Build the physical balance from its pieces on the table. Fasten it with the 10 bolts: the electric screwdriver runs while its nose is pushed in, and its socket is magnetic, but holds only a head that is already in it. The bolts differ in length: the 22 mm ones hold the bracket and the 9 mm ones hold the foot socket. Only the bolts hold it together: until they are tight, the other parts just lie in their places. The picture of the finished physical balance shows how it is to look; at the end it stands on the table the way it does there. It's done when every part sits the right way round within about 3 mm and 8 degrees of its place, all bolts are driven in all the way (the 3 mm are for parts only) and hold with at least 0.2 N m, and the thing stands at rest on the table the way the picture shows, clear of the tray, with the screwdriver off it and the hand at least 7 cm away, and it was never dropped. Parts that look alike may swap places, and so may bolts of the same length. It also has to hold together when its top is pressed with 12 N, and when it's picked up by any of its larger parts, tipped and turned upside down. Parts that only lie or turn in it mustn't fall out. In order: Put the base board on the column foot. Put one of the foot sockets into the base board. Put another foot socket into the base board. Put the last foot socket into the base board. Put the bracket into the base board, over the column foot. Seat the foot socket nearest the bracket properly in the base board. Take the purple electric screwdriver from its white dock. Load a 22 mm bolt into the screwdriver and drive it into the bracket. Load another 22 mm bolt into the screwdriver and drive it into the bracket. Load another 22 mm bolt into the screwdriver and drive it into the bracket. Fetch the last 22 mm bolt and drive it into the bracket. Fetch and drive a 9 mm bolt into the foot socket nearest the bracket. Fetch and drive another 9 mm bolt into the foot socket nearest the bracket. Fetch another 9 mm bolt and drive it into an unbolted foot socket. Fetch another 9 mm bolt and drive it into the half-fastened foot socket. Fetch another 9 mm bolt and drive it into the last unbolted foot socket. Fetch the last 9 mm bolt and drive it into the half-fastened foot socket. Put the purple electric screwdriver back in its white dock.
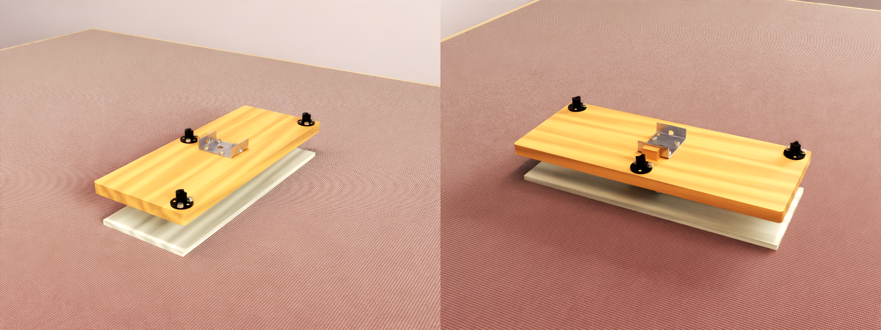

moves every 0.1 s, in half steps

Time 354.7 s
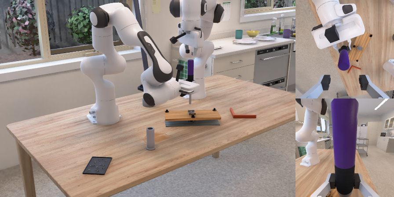C518 R554622676575489565565499424030e454539696 L551588675500600501465499594055e588545789

L501520498
L503536497
L503548497
L501550498
L500546500
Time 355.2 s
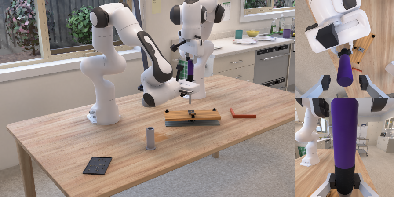C518 R554622676576489565565499424030e454539696 L552599674500600502465499594055e589545789

L502536501
L501526498
L499516497
L500508500
hold
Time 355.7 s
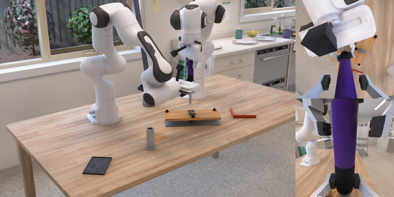C518 R554622676575489565565499424030e454539696 L552604674500600501465499594055e589545789

hold
L498500499500500500460
L498500499500500500460
L500500500500500500460
L502500501500500500460
L500500500500500500469
